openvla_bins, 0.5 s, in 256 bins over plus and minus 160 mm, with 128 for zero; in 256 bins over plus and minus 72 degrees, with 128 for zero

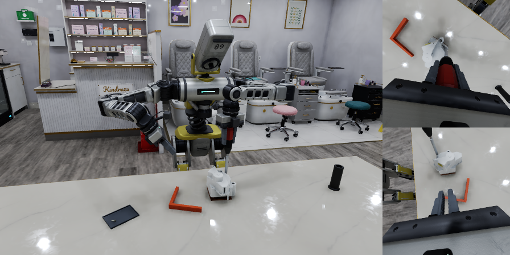R -76 91 981, 60 70 39, 20 34 -92, 10. L 158 58 1048, -2 94 34, 90 -13 42, 33. Base. Camera 645, 1 -94 -34

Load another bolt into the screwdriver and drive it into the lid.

128 128 128 128 128 128 23 129 133 130 128 128 128 54 128 128 128
